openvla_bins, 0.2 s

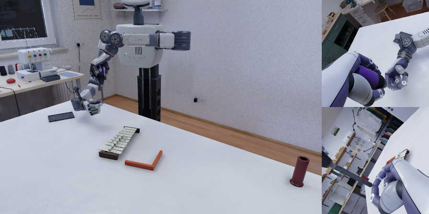R -318 -21 1290, 99 -15 -7, -1 38 -92, 0, tips 18 40 106, 19 52 108, 7 45 63, -10 43 56, -22 42 51. L -325 -158 1236, 0 93 37, 99 -6 14, 27, tips 15 -23 124, 23 -65 125, 6 -65 125, -10 -44 56, -22 -42 51. Base. Camera 617, 1 -93 -38

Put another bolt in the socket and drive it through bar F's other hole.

128 128 128 128 128 128 0 128 128 128 128 128 128 128 128 128 128 128 128 128 128 128 128 129 127 128 128 128 31 128 128 128 128 128 128 129 127 129 128 128 128 128 128 128 128 128 128
